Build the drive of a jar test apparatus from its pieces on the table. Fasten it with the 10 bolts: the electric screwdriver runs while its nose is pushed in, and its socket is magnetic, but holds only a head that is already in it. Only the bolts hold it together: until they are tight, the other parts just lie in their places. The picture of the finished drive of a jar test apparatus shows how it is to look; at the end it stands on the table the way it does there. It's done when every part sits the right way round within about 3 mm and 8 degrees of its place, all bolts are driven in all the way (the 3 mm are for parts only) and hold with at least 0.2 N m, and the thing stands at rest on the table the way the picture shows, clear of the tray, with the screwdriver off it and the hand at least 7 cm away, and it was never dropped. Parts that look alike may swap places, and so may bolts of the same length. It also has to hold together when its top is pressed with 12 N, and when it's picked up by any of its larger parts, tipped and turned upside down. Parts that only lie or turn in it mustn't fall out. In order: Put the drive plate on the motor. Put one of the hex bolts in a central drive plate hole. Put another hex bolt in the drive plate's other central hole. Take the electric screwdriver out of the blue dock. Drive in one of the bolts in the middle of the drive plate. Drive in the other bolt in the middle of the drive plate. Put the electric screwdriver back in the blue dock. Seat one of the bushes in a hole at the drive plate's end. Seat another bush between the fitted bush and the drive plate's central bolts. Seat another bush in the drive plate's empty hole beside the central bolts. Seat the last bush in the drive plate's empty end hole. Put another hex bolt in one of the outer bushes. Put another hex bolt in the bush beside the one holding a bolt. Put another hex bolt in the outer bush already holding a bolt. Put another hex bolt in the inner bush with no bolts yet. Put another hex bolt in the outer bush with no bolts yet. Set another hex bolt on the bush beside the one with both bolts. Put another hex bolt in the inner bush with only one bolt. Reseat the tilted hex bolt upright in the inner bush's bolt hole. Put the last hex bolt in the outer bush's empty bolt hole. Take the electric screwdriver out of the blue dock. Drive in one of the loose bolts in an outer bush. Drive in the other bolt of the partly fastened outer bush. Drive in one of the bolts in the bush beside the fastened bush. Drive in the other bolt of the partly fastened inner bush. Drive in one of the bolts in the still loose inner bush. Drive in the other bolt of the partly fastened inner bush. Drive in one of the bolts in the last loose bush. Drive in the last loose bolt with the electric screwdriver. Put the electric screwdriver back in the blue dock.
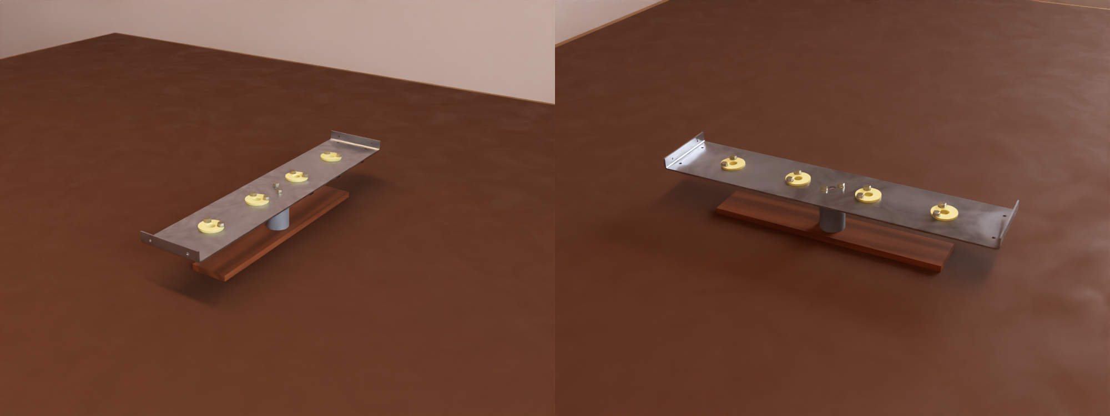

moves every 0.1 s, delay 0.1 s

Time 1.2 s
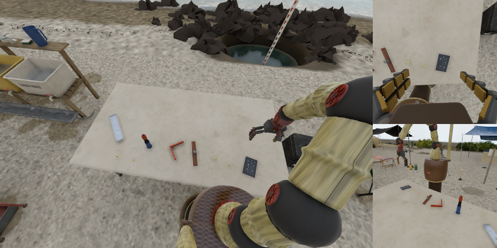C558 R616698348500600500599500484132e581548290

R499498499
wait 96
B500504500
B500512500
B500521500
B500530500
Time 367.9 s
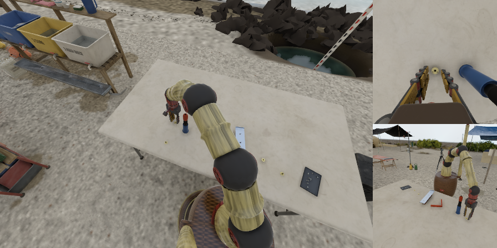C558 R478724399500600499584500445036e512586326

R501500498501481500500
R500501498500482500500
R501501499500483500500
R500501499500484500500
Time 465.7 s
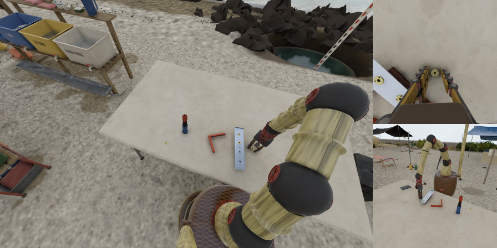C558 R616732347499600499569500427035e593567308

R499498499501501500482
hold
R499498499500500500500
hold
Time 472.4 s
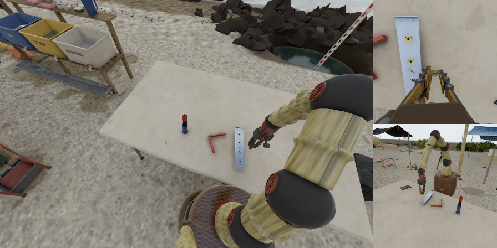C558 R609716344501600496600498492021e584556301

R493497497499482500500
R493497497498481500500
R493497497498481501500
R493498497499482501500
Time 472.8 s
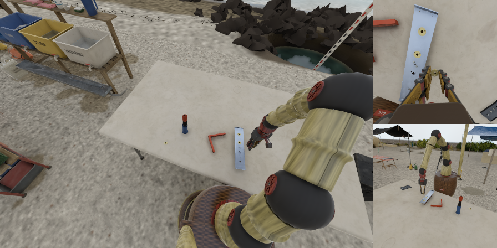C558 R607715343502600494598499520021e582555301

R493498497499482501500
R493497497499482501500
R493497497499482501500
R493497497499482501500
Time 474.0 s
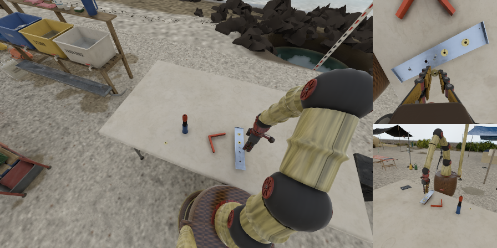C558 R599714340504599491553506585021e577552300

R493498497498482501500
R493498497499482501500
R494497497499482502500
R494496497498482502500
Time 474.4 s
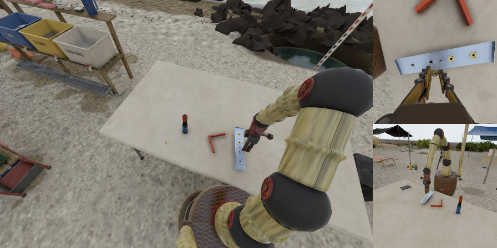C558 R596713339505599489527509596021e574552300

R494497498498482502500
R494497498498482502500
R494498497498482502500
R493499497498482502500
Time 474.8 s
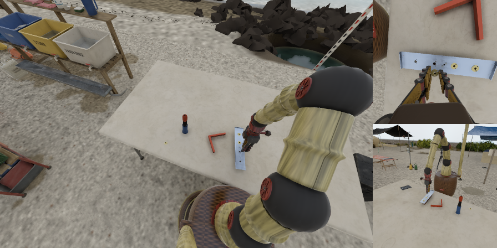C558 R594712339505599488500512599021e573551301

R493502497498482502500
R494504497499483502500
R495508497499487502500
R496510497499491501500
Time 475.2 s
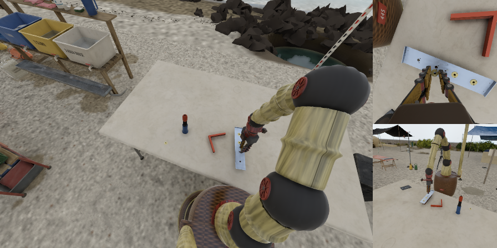C558 R592713338506599486474515595021e572552302

R498511498500495501500
R500509499
R500505499500500500500
R500501499
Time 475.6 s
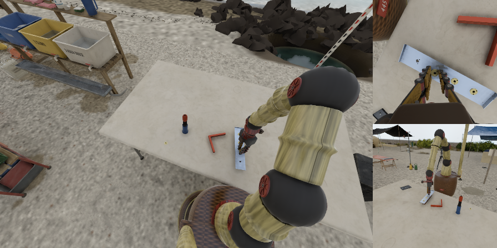C558 R591718337506599486465515593021e572555305

hold
hold
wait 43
R500500499
R501501500
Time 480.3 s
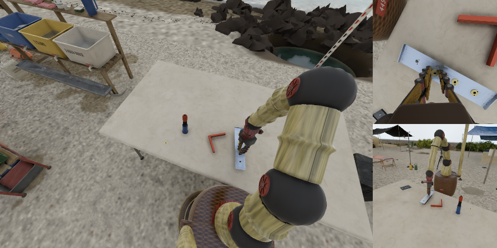C558 R591719338506599486466515593021e572555305

R501502500500500501500
R501501500
R500500499
R499499500
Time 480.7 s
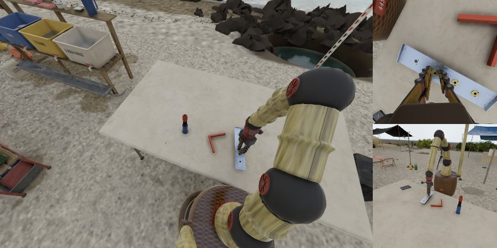C558 R591720338505599486466515593021e573556306

hold
R499499501501500500500
R500499500504500502500
R500499498507500503500
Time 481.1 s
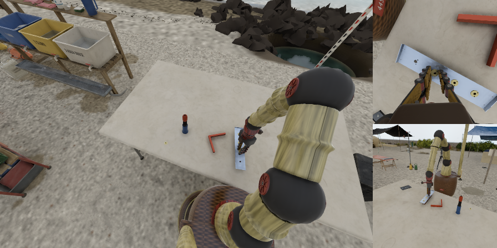C558 R591720338505599486466515593021e573556306

R501499497509500503500
R501500497509500503500
R501500497507500503500
hold
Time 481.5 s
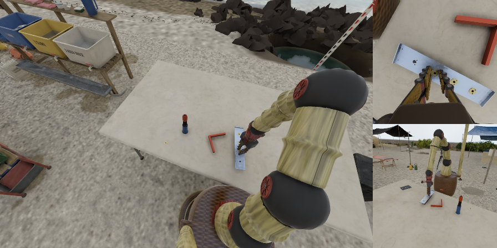C558 R591721338501600498465503594021e575554303

hold
R500499499
hold
hold
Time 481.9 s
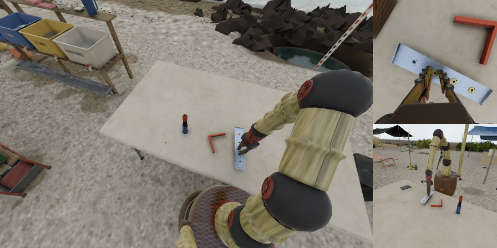C558 R591721338499600500465499594021e576554302

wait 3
R500500499
hold
R500501498
R500500498500500500514
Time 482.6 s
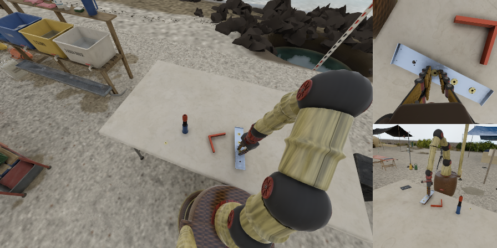C558 R591721338500600500465499594021e576554302

R501500499500500500508
hold
hold
hold
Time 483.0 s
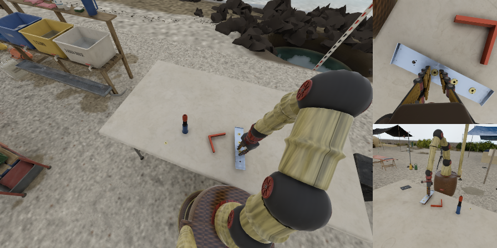C558 R591722338499600500465499594029e577554302

R500500498
hold
hold
hold
hold
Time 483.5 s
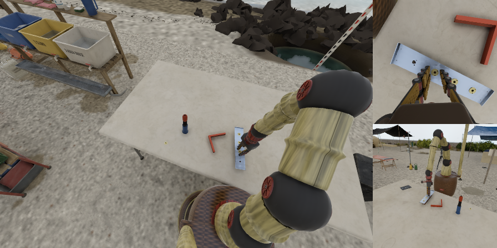C558 R591722338500600500465499594029e576554302

hold
hold
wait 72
R500497499500501500497
R499489499
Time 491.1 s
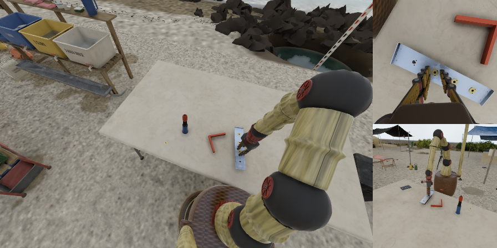C558 R591722338500600500465500594029e576554302

R495482500
R485481502500501501507
R473485505500503501500
R462491507500504502500
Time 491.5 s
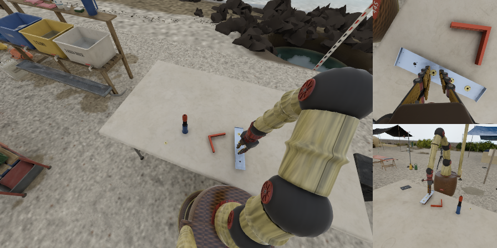C558 R587715338499600500467499594026e573550299

R456496509500504502500
R452500508500505502500e476500512
R449502508500506503500
R448502508501506503500
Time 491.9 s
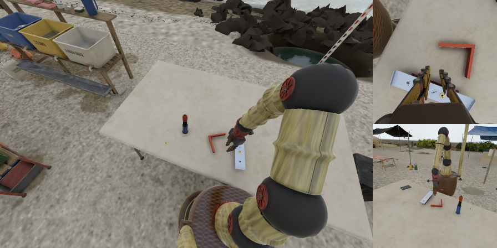C558 R568715341498600500474499597026e563550300

R448502508501505504500
R448501507500505504500
R448502507500506504500
R448502507500506503500
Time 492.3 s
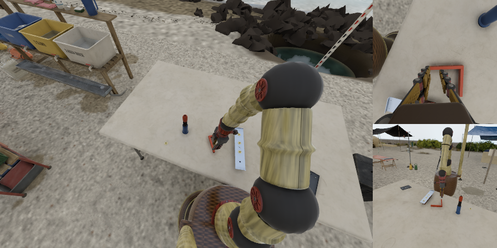C558 R546717345494600500482499598026e552551303

R449502507500506503500
R448501508500505504500
R448500508500505504500
R448500508500506504500
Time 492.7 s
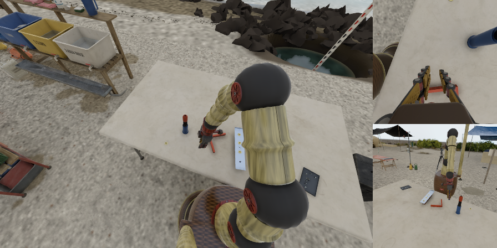C558 R523718348491600501490499599026e540553305

R448501507500506504500
R449502507500506504500
R450502507500505504500
R450502508500505504500
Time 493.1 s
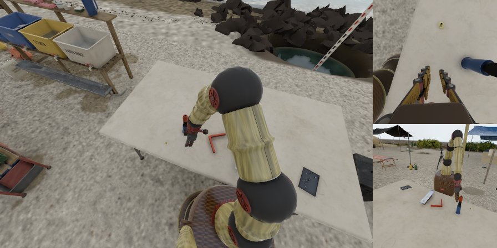C558 R502719350488599501499499600026e528556306

R450502509500506503500
R452502509500505503500
R456503507500504503500
R462505505500504503500
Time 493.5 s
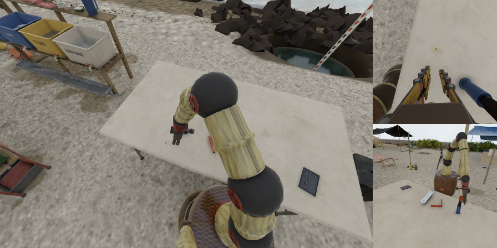C558 R481721354485599501506500600026e517560307

R468508505500504503500
R474510506500503503500
R482512504500502502500
R491512502
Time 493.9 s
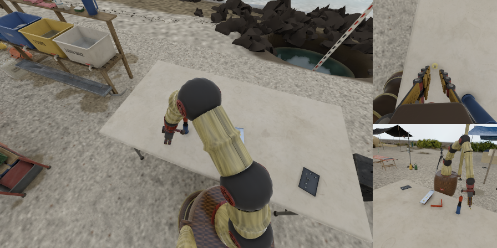C558 R468725356482598501511501599026e510566309

R498509500
R501504499
hold
hold
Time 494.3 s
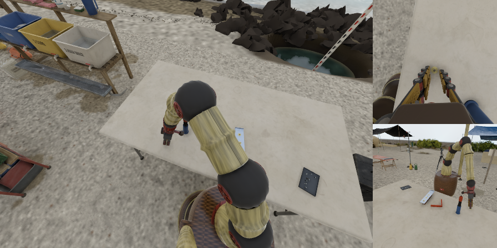C558 R466729356482598502511501599026e508569311

hold
hold
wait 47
R500496499500500499518
R497488498500500497500
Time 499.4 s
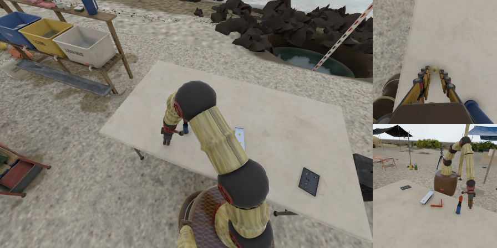C558 R466729356482598502511501599026e508570311

R493480498499500494500
R489473498499500490500
R489473497499500488500
R491480499499500490500
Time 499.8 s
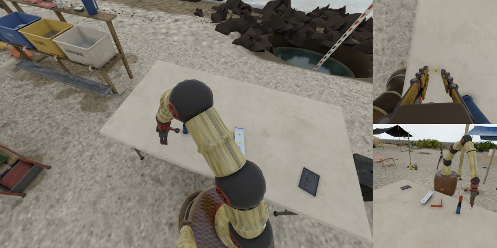C558 R463721355492600500511501599040e505566307

R495489500499500494500
R499496500500500497500
hold
hold
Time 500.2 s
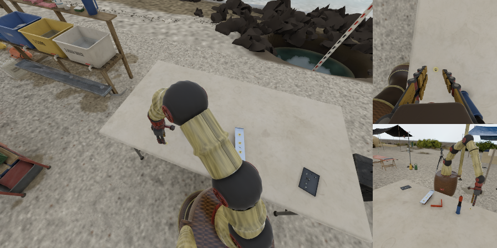C558 R461717356500600500512500599044e501565305

R500498498
hold
hold
hold
hold
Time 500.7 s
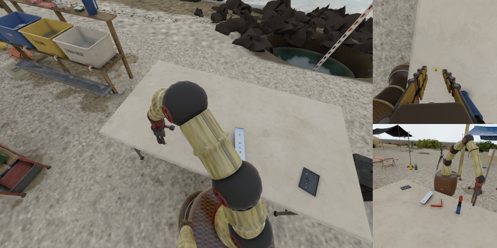C558 R461717356500600500512500599044e501565305

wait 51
R501494499
R502489498500500501482
R505498498500500505500
R510515498501500510500
R514527499501500512500
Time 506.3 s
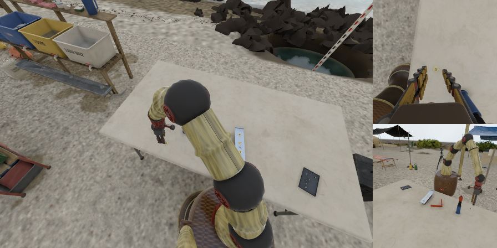C558 R461716355497600500511500599044e503563304

R513526499501500512500
R510521499501500508500
R506514499
R502507498501500501500
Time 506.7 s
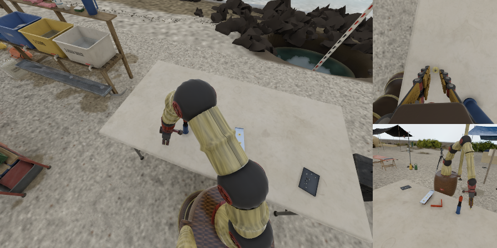C558 R466727355482598501512501599026e507568309

R501502498
hold
hold
hold
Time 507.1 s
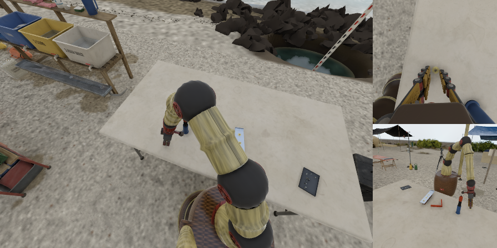C558 R466729355482598502511501599026e507569311

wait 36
R501500500
R501504500
R502507500
R502506500
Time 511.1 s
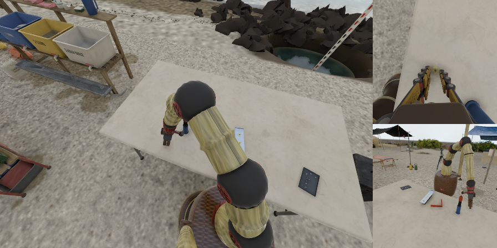C558 R466730356482598501511501599026e507570311

R501504500
R501502499
hold
R501500498500500501482
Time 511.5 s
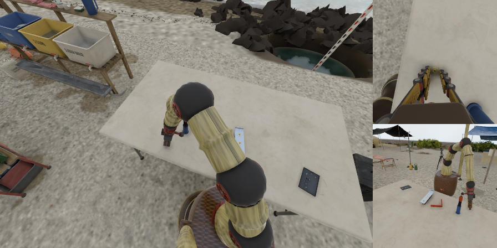C558 R466733356482598502512501599026e506572312

hold
hold
R501500499
hold
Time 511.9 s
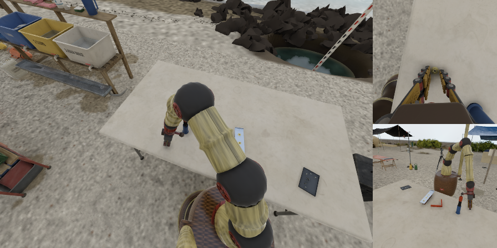C558 R466733356481598501512501599026e507572312

R501499500501500500500
hold
hold
hold
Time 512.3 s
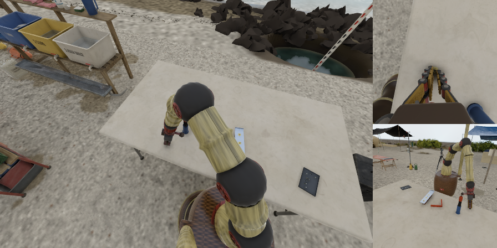C558 R466733356481598501512501599009e507572312

hold
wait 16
R502496499500500499500
R504490498500499496500
R506484497500497492500
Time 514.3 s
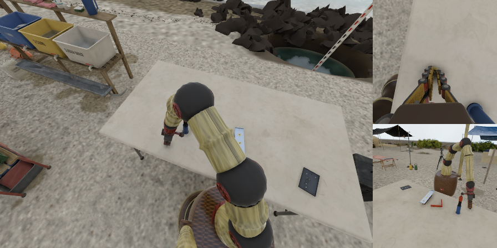C558 R467733356482598501512501599009e507572312

R509482496499495487500
R514484495498494483500
R520487495498494482500
R523490493498494482500
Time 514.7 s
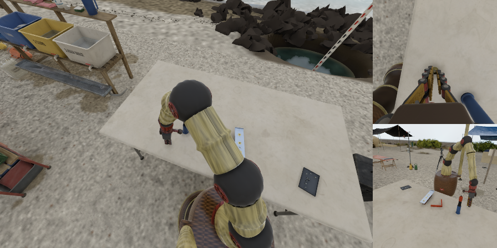C558 R471727355498600499505501600009e504568309

R526492491498494482500
R527493490498494482500
R528494490497494482500
R530495490496495481500
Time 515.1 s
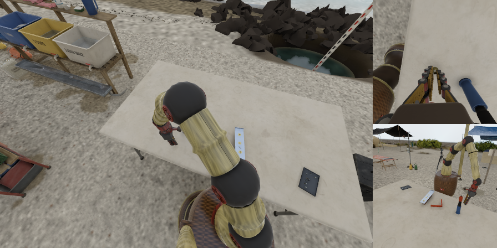C558 R481724352523597497497503600009e500568307

R532497489496495481500
R533498488496494482500
R535499488495494482500
R535500489495495482500
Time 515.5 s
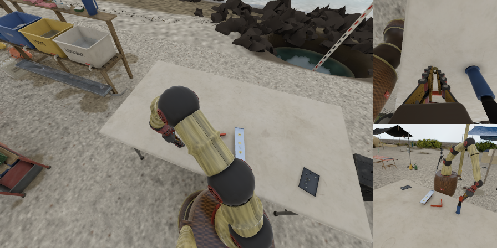C558 R494723348548588495491511599009e496572308

R534501489494495482500
R532502489494495482500
R531503488494496482500
R530504488494496482500
